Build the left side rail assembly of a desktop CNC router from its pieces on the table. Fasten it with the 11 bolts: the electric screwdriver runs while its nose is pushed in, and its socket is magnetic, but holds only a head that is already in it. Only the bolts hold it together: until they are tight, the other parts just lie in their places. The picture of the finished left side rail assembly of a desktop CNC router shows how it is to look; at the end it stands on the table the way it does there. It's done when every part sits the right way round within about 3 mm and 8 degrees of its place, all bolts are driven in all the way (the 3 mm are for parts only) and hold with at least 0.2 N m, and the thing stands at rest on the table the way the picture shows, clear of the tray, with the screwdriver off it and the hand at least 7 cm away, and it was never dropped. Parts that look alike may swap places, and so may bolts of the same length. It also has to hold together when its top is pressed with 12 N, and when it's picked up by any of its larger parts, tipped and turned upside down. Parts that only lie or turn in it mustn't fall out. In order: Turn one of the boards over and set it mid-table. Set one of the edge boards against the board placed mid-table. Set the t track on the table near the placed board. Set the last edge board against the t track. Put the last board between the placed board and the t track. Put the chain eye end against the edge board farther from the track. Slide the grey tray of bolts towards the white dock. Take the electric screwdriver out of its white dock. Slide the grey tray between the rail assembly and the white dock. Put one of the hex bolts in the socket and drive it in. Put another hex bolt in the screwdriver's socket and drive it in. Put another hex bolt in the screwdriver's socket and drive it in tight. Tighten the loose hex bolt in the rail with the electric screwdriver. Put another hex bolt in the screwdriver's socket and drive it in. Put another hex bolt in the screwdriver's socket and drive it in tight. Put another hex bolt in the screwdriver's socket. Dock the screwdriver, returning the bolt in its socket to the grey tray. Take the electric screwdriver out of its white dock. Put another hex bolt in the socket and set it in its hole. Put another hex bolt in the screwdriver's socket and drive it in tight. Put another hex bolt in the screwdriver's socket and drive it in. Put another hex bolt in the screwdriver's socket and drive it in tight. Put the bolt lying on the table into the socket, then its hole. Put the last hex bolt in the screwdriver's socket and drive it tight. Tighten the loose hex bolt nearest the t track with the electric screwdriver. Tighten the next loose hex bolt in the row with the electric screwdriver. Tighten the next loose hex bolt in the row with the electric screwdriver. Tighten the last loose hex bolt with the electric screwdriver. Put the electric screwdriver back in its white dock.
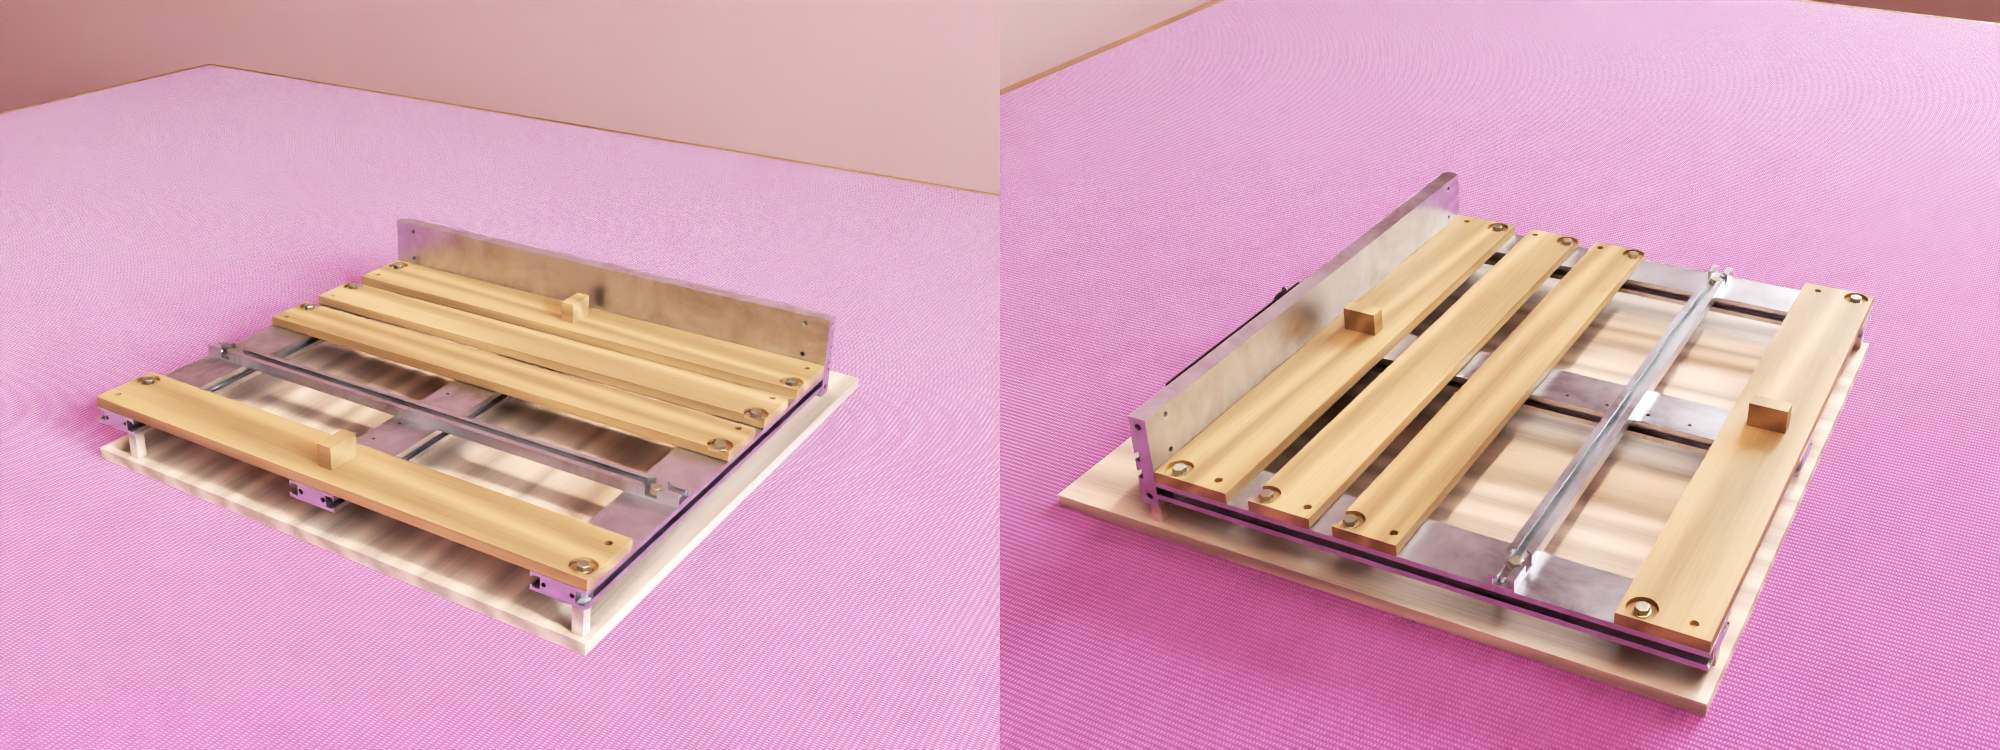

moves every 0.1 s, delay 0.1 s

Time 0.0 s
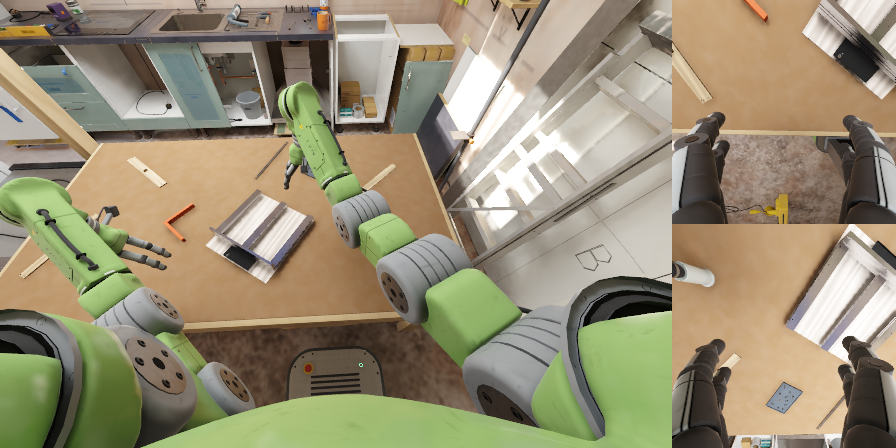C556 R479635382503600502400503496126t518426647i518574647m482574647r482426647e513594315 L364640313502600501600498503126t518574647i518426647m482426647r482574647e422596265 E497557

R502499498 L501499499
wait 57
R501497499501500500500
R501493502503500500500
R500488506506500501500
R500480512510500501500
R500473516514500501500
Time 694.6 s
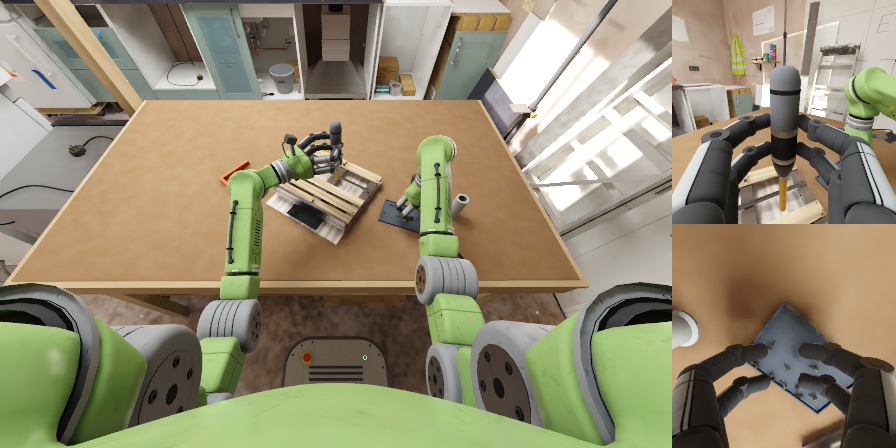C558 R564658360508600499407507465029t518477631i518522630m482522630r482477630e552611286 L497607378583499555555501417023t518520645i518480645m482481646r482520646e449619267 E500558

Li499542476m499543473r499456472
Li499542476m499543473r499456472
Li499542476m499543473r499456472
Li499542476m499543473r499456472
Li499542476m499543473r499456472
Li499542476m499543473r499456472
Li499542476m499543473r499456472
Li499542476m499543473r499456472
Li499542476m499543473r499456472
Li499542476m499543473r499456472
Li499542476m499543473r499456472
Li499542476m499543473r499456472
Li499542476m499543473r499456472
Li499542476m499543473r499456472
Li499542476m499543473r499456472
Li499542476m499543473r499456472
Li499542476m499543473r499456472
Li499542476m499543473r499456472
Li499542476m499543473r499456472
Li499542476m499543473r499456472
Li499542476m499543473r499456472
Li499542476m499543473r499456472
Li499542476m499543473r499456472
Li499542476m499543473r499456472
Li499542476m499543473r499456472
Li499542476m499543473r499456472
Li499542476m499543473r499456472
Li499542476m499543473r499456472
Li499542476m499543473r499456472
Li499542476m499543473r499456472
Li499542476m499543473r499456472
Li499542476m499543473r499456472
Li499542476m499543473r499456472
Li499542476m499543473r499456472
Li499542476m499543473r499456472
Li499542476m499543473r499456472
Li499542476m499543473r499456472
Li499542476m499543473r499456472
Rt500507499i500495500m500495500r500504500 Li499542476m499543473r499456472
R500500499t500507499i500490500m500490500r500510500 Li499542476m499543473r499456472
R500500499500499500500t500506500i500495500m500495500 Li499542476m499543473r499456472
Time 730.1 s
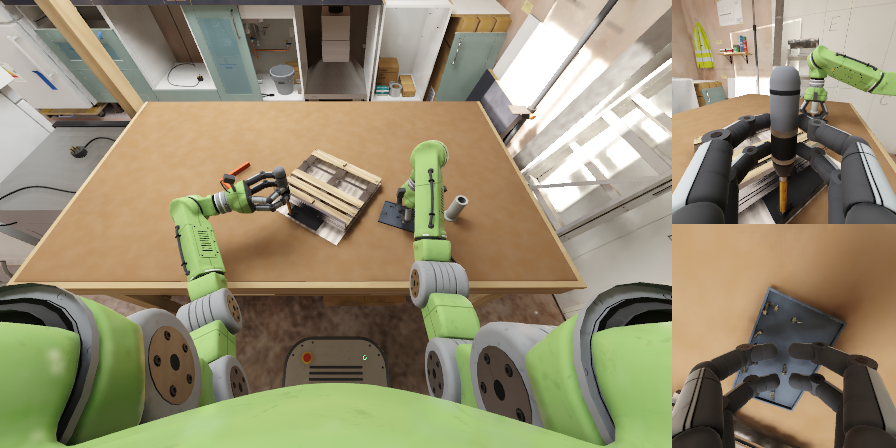C558 R558662362500600503507503400009t518486630i518512630m482511630r482488630e552617286 L458629362595501533533502405023t519520645i518480646m482481646r482520646e436623271 E500558

R500502500500496500500m500498499
R500503500500496500500t500500501i500503502m500503502r500498502
R500503500500495500500i500504502m500504502 L500502499
R500502500500495500500r500497502
R500503500500496500500
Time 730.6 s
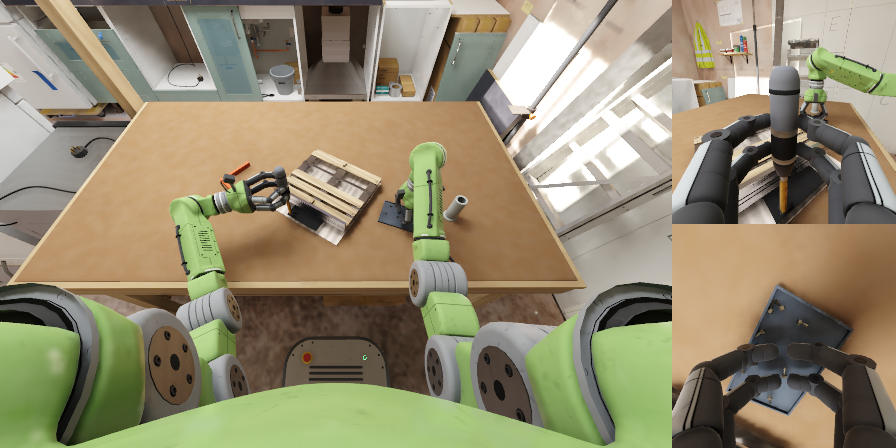C558 R558663362500600502515502401008t518487630i518511630m482511630r482489630e551618287 L458629362595501533533502405023t519520645i518480646m482481645r482520646e436623272 E500558

R500506499
R500508499501499500500
R500507499
R500505500
hold
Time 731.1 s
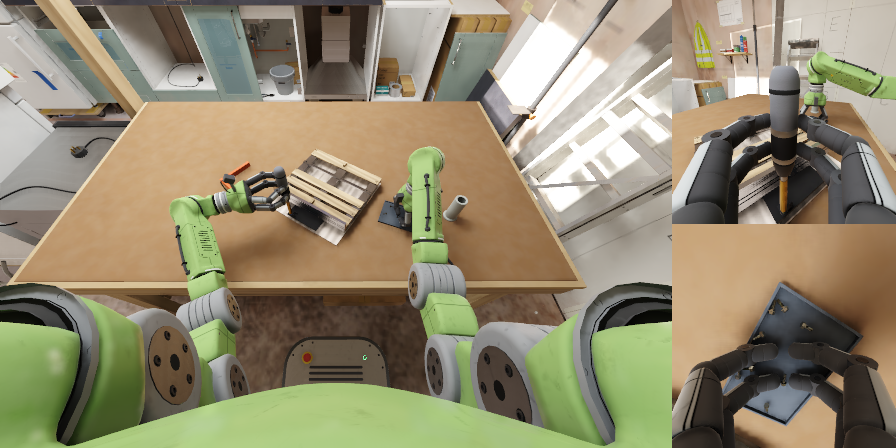C558 R558667363500600503518503402009t518487630i518512630m482512630r482488630e551620286 L458629362595501533533502405023t519520645i518480646m482481645r482520646e436623272 E500558

R500501499
hold
Rr500499501
Rm500500501r500498501
hold
Rm500501501
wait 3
Rm500501501
Lt499471485
Rm500501501
Rm500501502
hold
Rr500498502
hold
hold
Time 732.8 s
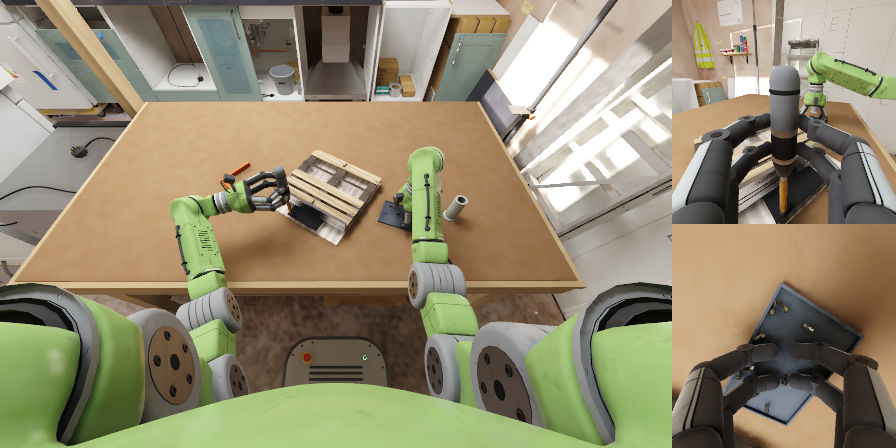C557 R558667363500600503518503402009t518487630i518512630m482512631r482487631e552620287 L458629362595500533533502405023t518520645i518480646m482481646r482520646e436623272 E500558

Rm500502501
hold
hold
hold
Rr500498501
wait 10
Lt500471485
Rm500502501
hold
hold
hold
Li500544473
Rm500502502
hold
L501500499
L500498499
L500497500
L501496500501500500500
L502497499
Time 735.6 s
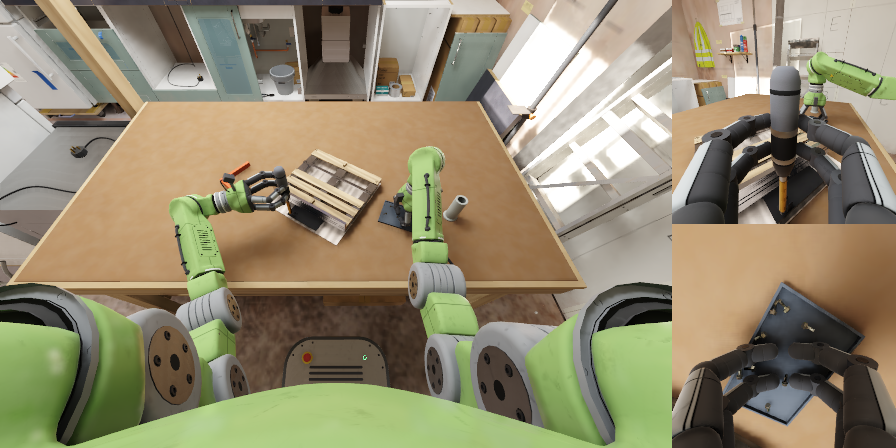C558 R558667363500600503518503402009t518487630i518512630m482513631r482487631e552620287 L458628362595501533533502405023t518520645i518481646m482481646r482520646e436622272 E500558

Rr500499500 L502499499
L502500499
L501501499
L500502499
L500502499
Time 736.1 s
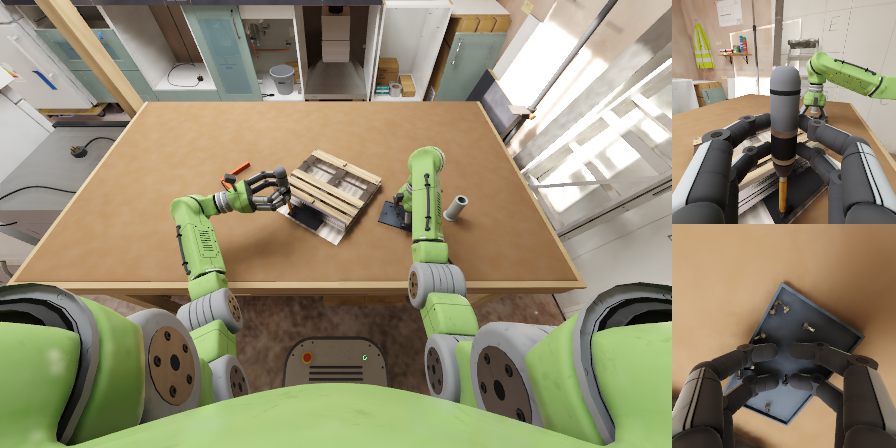C558 R558667363500600503518503402009t518487630i518512630m482513631r482487631e552620286 L459629362595500533533502405023t518520645i518481646m482481646r482520646e436623272 E500558

Rm500502501r500501500 L500502499
hold
hold
hold
hold
Li500544472
hold
hold
hold
hold
Rm500502502r500501501
hold
hold
hold
hold
hold
Rr500499500
Rm500501501
hold
hold
hold
hold
hold
hold
Rr500499500
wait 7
Rm500502502
Rr500500501
hold
hold
hold
hold
hold
hold
L500500499
L500498500
L500498500
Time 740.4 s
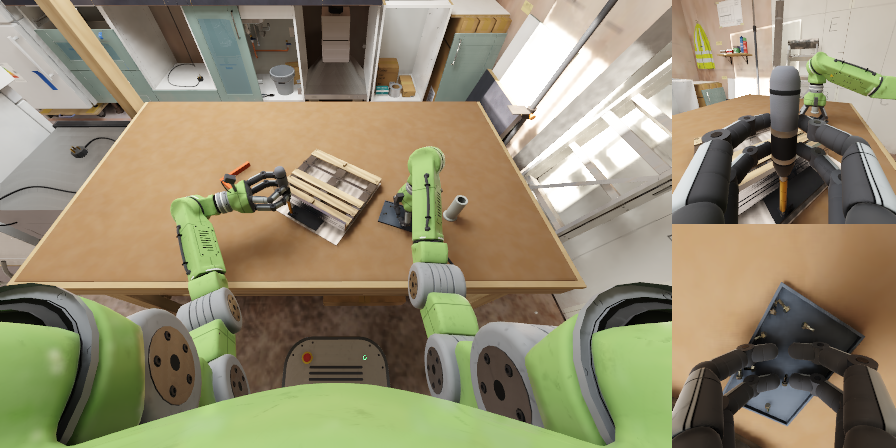C558 R558667363500600503518503402009t518487630i518512630m482513631r482488631e552620287 L459629362595500533533502405023t518520645i518481646m482481646r482520646e436623272 E500558

Rr500499500 L500497499
hold
Rm500501501 L501499499
L501501499
L500501499
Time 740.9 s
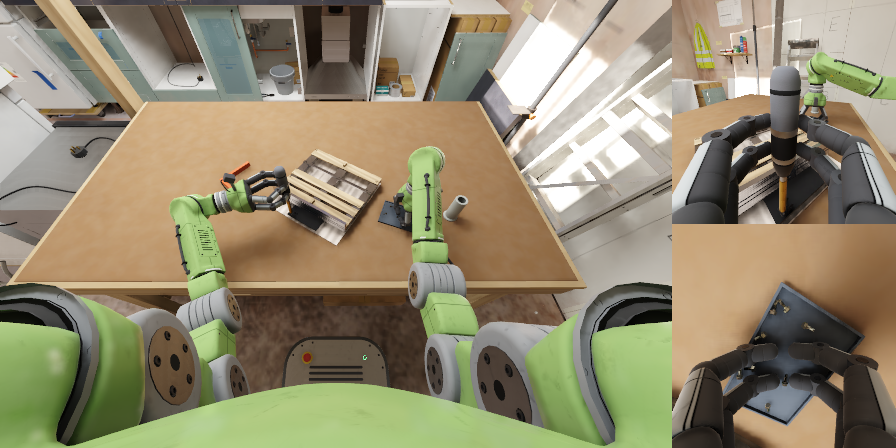C558 R558667363500600503518503402009t518487630i518512630m482513631r482487631e552620286 L459628362595501533533502405023t518520645i518481646m482481646r482520646e436623272 E500558

L500501499
L500502499
hold
Rr500501500
hold
hold
hold
hold
hold
hold
hold
hold
hold
Rr500499501
hold
Rm500502502
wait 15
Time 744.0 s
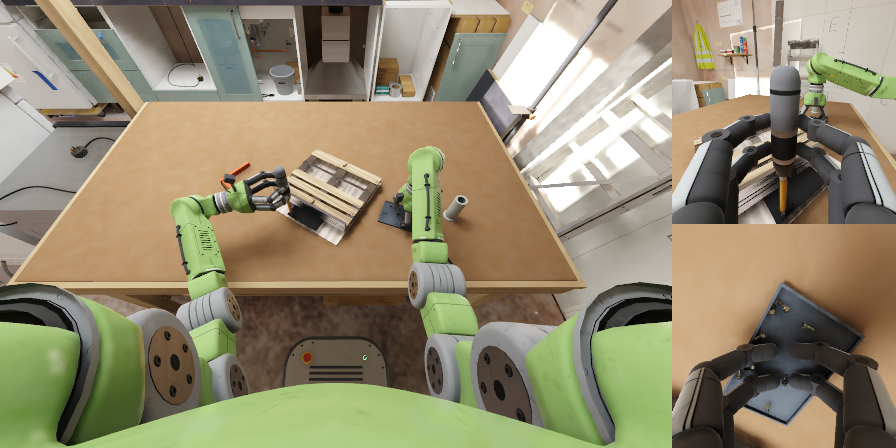C557 R558667363500600503518503402009t518487630i518512630m482512631r482487631e552620287 L458629363595500533533502405023t518520645i518481646m482481646r482520646e436623272 E500558

hold
Rr500499500
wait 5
Rr500501500
hold
hold
L501500499
L501498499
L500497498i500544471
hold
L501497499
Li500544472
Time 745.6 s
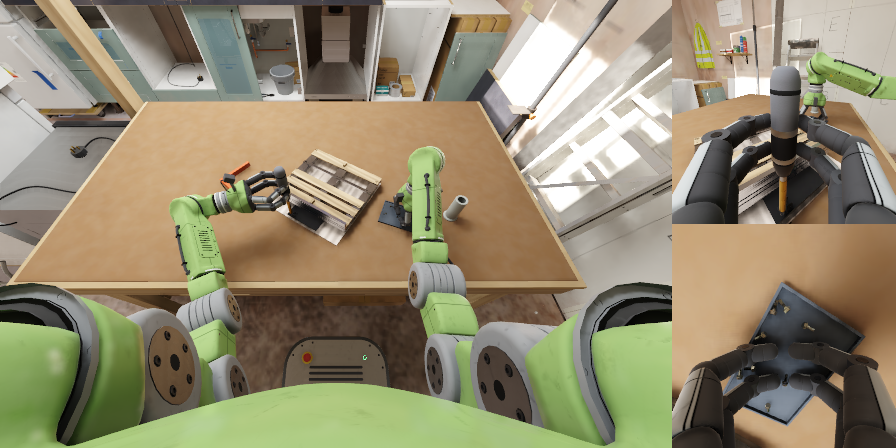C558 R558667363500600503518503402009t518487630i518512630m482513631r482488630e552620286 L458628362595501533533502405023t518520645i518481645m482481645r482520646e436623272 E500558

L501500498
L501501498
Rm500501501 L501501499
L500501499
L500501499
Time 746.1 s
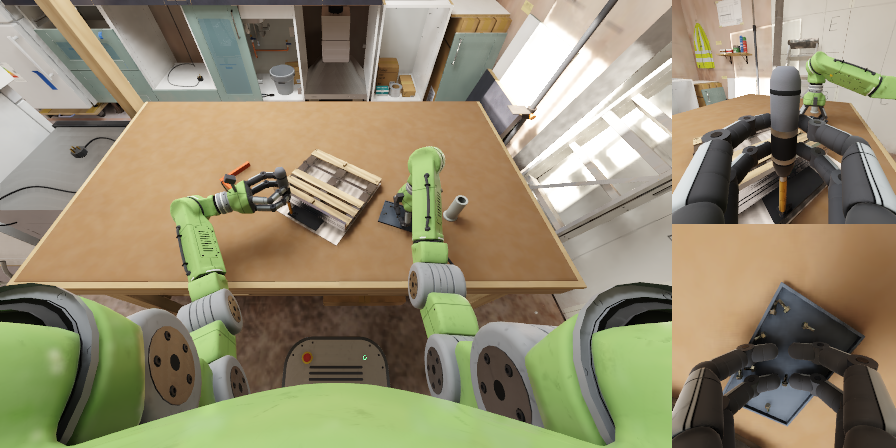C558 R558667363500600503518503402009t518487630i518512630m482513631r482488630e552620287 L459629362595501533533502405023t518520645i518481645m482481645r482520646e436623271 E500558

Rr500499500
hold
hold
hold
hold
hold
hold
hold
hold
Rr500500501
Rm500501502
hold
hold
hold
hold
hold
hold
hold
Lr500457475
hold
hold
hold
hold
Rm500501501
Rr500499500
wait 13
Rm500502501 L500499500
L500501500
L500504500
